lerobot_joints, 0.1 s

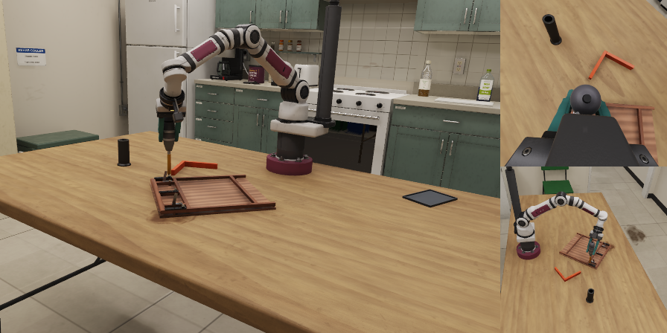R joints 13 50 68 -57 95 98, 416 -212 148, -34 -41 -84, -77 63 1, 35. Camera 1334 661 406, -82 -51 -26, -54 84 5
{"j1.pos": 12.8, "j2.pos": 50.4, "j3.pos": 67.5, "j4.pos": -57.2, "j5.pos": 95.2, "j6.pos": 97.5, "grip.pos": 44}

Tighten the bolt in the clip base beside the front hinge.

{"j1.pos": 12.8, "j2.pos": 50.6, "j3.pos": 67.7, "j4.pos": -57.1, "j5.pos": 94.7, "j6.pos": 98.0, "grip.pos": 31}
